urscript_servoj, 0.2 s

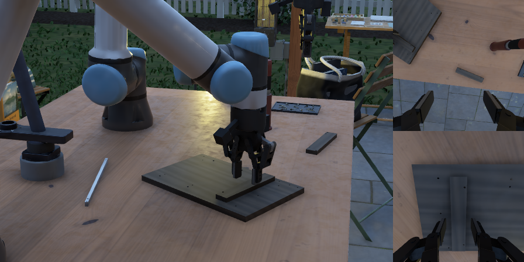R joints 31 25 105 130 90 151, 487 -2 817, 0 1 -100, -87 50 0, 46. L joints -2 4 97 101 90 6, 576 304 1032, 0 0 -100, -13 99 0, 85. Camera 687 -1263 1324, -23 92 -31, 97 24 0
servoj([0.5471, 0.4387, 1.8292, 2.2730, 1.5670, 2.6392]) # right
rq_move(117) # right
servoj([-0.0360, 0.0662, 1.6967, 1.7609, 1.5704, 0.0983]) # left
rq_move(0) # left

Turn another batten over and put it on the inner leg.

servoj([0.5237, 0.3833, 1.8361, 2.2218, 1.5669, 2.6161]) # right
servoj([-0.0639, 0.1019, 1.7546, 1.8535, 1.5696, 0.3059]) # left
